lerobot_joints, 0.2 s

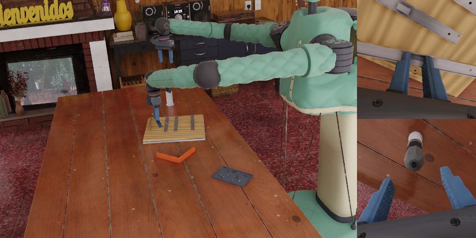R joints 62 77 -49 106 87 -104 -18, 674 -588 1040, 0 0 -100, 69 -72 0, 64. L joints 91 3 -105 76 -86 75 -105, 803 -222 841, 0 0 -100, -5 100 0, 17. Torso joints 631. Camera 1000 1741 1659, -14 -91 -39, -98 19 -8
{"right_j1.pos": 62.0, "right_j2.pos": 76.9, "right_j3.pos": -49.0, "right_j4.pos": 105.8, "right_j5.pos": 87.3, "right_j6.pos": -104.3, "right_j7.pos": -17.8, "right_grip.pos": 58, "left_j1.pos": 90.9, "left_j2.pos": 3.0, "left_j3.pos": -105.2, "left_j4.pos": 76.1, "left_j5.pos": -85.6, "left_j6.pos": 75.0, "left_j7.pos": -104.7, "left_grip.pos": 15, "t1.pos": 631.4}

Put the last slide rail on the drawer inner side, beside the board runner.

{"right_j1.pos": 62.1, "right_j2.pos": 76.9, "right_j3.pos": -49.0, "right_j4.pos": 105.9, "right_j5.pos": 87.3, "right_j6.pos": -104.4, "right_j7.pos": -17.7, "right_grip.pos": 58, "left_j1.pos": 89.9, "left_j2.pos": -0.4, "left_j3.pos": -104.5, "left_j4.pos": 72.5, "left_j5.pos": -85.8, "left_j6.pos": 75.3, "left_j7.pos": -115.8, "left_grip.pos": 9, "t1.pos": 631.5}
